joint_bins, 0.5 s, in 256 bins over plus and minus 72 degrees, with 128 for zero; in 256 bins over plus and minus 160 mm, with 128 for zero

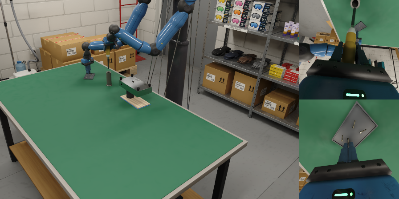R joints 32 20 67 0 -87 50, 479 -468 30, 0 0 -100, 99 13 0, 5. L joints -35 28 96 36 -103 -52, 451 -200 302, -13 -60 -79, 98 -20 -1, 39. Torso joints 734. Base. Camera 1559 1483 965, -60 -64 -48, -75 67 3

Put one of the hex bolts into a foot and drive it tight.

127 128 124 128 131 127 20 128 128 128 128 128 128 0 128 128 128 128
